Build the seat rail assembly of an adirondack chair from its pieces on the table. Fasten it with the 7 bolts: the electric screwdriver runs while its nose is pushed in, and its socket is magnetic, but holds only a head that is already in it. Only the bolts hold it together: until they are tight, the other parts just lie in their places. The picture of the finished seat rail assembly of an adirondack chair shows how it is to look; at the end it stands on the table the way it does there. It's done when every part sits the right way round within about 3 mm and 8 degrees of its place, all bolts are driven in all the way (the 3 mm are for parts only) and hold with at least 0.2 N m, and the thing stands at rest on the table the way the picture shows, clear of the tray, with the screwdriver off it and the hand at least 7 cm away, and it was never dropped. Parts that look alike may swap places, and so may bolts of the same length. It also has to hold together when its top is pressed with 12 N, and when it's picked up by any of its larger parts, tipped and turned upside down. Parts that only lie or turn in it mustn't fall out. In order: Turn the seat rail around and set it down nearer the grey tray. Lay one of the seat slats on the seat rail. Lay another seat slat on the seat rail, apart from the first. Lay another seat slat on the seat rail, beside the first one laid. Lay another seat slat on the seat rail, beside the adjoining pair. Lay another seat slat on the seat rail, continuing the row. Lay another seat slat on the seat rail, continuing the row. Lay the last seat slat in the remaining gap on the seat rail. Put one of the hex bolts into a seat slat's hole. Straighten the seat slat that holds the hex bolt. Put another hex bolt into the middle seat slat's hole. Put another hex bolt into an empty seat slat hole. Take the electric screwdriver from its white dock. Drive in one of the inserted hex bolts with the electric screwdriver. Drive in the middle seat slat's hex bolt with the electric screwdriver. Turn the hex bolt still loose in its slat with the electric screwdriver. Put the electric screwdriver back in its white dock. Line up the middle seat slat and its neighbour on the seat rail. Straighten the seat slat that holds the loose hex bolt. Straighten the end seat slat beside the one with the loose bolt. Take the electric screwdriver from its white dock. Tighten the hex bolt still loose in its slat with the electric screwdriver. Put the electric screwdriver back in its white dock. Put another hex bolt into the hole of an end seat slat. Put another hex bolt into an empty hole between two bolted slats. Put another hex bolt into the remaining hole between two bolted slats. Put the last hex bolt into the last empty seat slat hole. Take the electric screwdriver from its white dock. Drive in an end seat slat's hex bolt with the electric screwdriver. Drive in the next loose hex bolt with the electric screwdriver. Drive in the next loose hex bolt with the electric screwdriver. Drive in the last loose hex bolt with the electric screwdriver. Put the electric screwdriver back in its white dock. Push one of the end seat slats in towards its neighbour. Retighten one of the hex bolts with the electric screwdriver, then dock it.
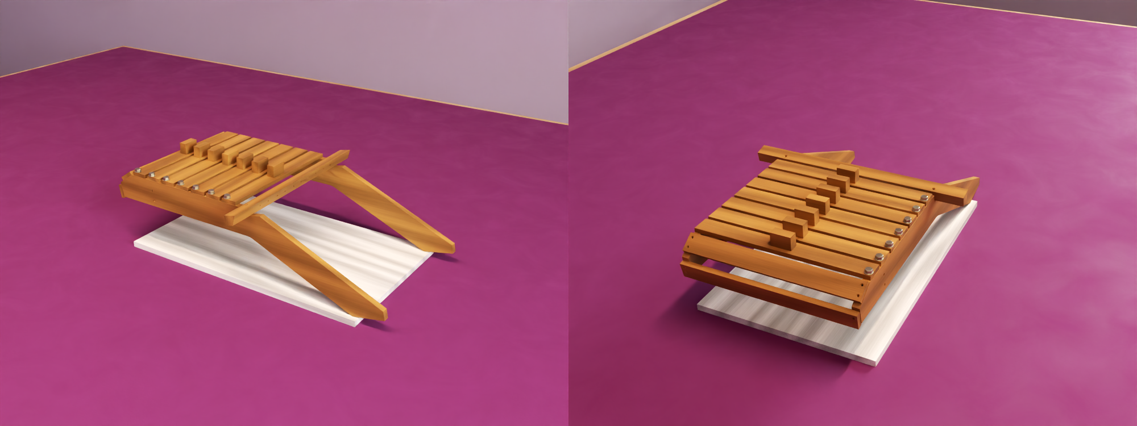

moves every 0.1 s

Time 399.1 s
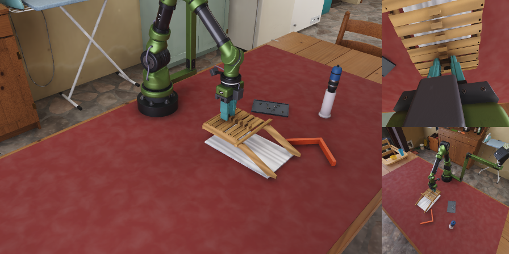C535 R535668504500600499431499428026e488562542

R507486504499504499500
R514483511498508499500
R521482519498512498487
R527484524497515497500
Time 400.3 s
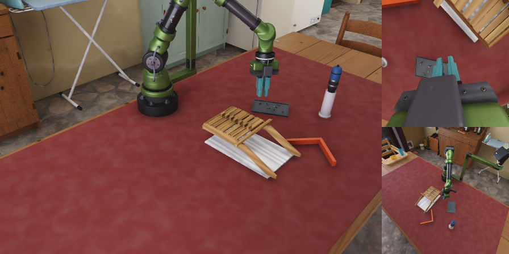C535 R569662531503599483401500485013e504567552

R530526524495521499500
R526527521496518499500
R521525517496516500500
R514520512497512500500
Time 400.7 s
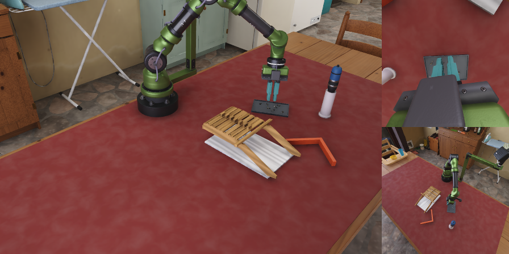C535 R581673540497597476401500514013e518577560

R508514508498507500500
R503508504499503499500
hold
R500500500500500500500
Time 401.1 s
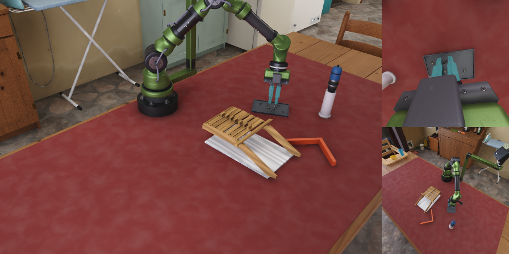C535 R584678544495596474403501524013e522580562

hold
hold
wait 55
R501500500500501500500
R503501499498504500500
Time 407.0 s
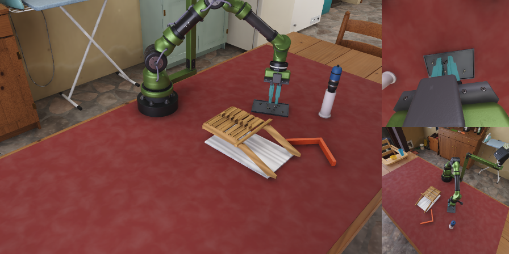C535 R584678544494596474403501524013e522581562

R505502499496509501500e509509500
R508504498493514503500
R510506497491519504500e523526502
R513508496488524506500
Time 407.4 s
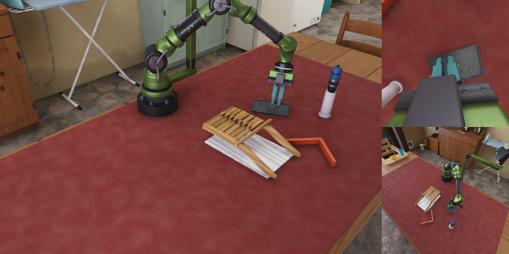C535 R587680543485593467409500542013e528588563

R514508495488527508500
R512507498489524508500
R509505499492519506500
R507503500495513504500
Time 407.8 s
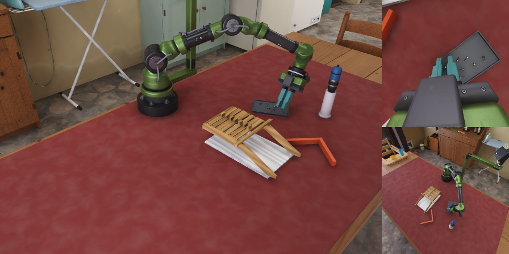C535 R592683541463585462429501571013e540608565

R504502500497508503500
hold
hold
hold
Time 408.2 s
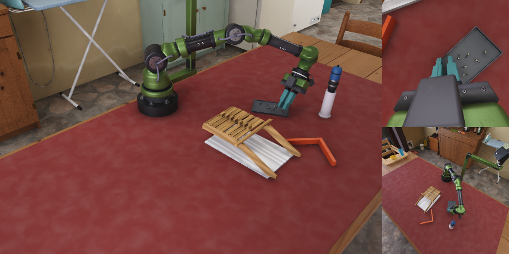C535 R593683541458583463435501576013e542615565

hold
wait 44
R500501501
R501504501500501500500
R501507502500502500500
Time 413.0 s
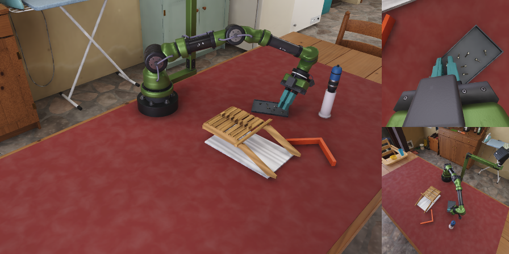C535 R594684542458583463435501576013e543616565

R500509501500503500500
R500509501
R500507500
R500504501
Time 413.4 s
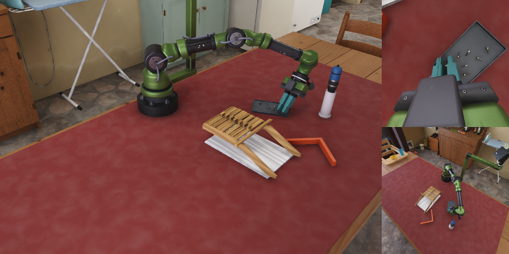C535 R594687542457583464437501578013e543619564

R500502501
R499502500
R499501500500500500487
hold
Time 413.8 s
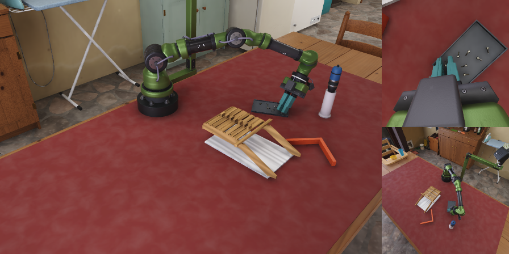C535 R594688542457583464437501578013e543618564

hold
hold
hold
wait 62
R500498499
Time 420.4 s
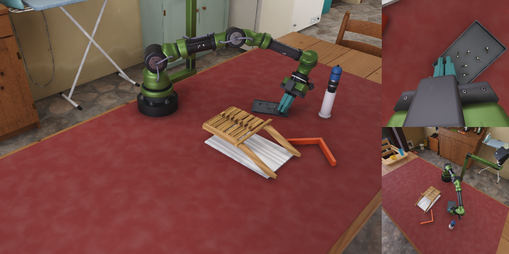C535 R593688542457583464437501578006e543618564

R499494498501500499500
R496487494502500498500
R490483489504500496500
R484480484507500492500
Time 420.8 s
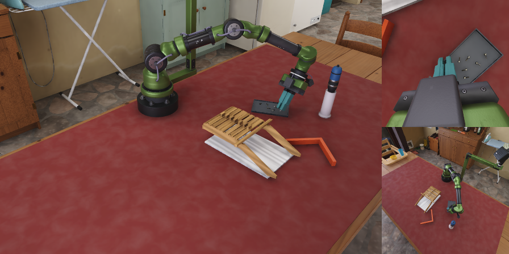C535 R591682539461586468437500577006e541610563

R479478480510500490500
R475478474512500488500e465442472
R472478469513500487500
R471477467513500487500
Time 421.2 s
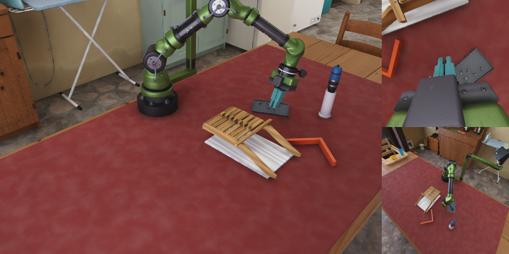C535 R581674529476595482437499577006e526585553

R471476467513500488500
R472476468513500488500
R472476468512500488500
R470476469512500487500
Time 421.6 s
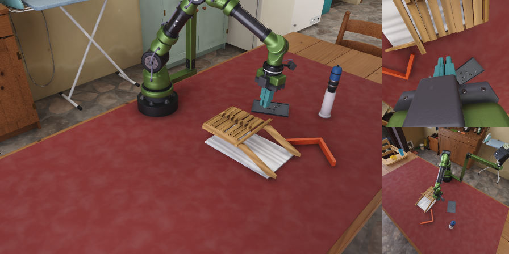C535 R567662514497600502436496577006e509571543

R469477470513499487500
R470481470513499488500
R470486468513499488500
R469490466513499487500
